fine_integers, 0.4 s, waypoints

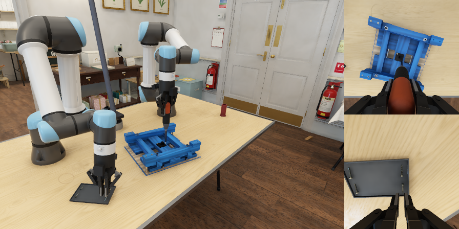R 508 -378 51, 9 -15 -98, 82 58 -1, 10. L 433 23 246, 1 0 -100, 0 100 0, 36. Camera 1106 -685 624, -62 69 -38, 73 68 4
50754,-37790,5129,13675,26533,-1404,1001,43303,2347,24639,12,31298,44,3622

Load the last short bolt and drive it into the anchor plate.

50722,-37742,5111,13664,26533,-1403,1000,43326,2249,24512,14,31297,49,92
